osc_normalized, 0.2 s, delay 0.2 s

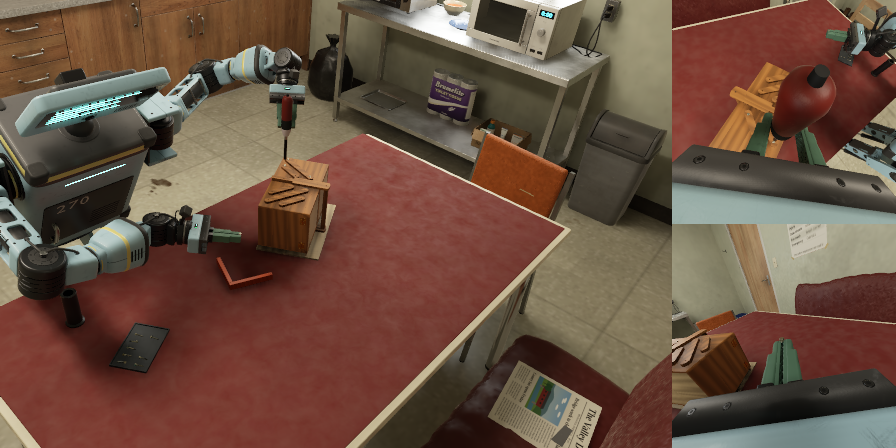R 512 194 209, 68 73 -9, 73 -68 0, 2. L 291 580 335, 52 -49 -70, -68 -73 0, 33. Base. Camera 1482 -586 1174, -51 63 -59, 73 68 8

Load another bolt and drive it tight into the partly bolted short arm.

[0.000, 0.000, 0.000, 0.000, 0.000, 0.000, 1.00, 0.141, -0.216, 0.107, 0.000, 0.000, 0.000, 0.59, 0.000, 0.000, 0.000]
